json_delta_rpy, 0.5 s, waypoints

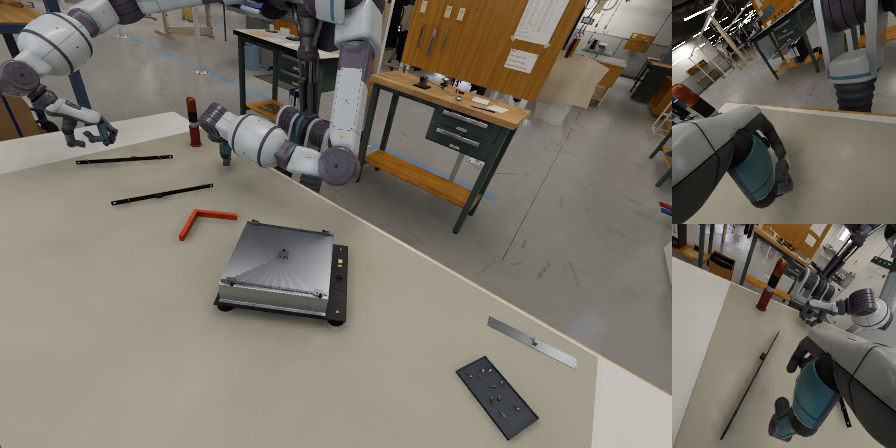R 587 -366 85, -3 2 -100, -88 46 3, 29, tips 24 24 133, 24 92 135, 8 54 93. L 234 -138 16, -2 -2 -100, 62 79 -3, 0, tips 24 -45 133, 28 -70 134, 9 -55 79. Base. Camera 926 838 652, -68 -42 -60, -61 78 15

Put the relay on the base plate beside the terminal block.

{"right": {"position": {"x": 0.0, "y": 0.1, "z": -0.1}, "thumb": {"thumb_x": 0.6, "thumb_y": 0.5, "thumb_z": -0.4}, "index": {"index_x": -0.1, "index_y": 0.1, "index_z": 0.0}, "middle": {"middle_x": 0.0, "middle_y": 0.0, "middle_z": 0.1}}, "left": {"position": {"x": 52.1, "y": 49.2, "z": 63.9}, "rotation": {"roll": 0.1, "pitch": 0.3, "yaw": 11.4}, "thumb": {"thumb_x": 0.7, "thumb_y": -4.7, "thumb_z": -2.2}, "index": {"index_x": 0.3, "index_y": 3.5, "index_z": -1.8}, "middle": {"middle_x": 0.0, "middle_y": 0.0, "middle_z": -0.1}}}
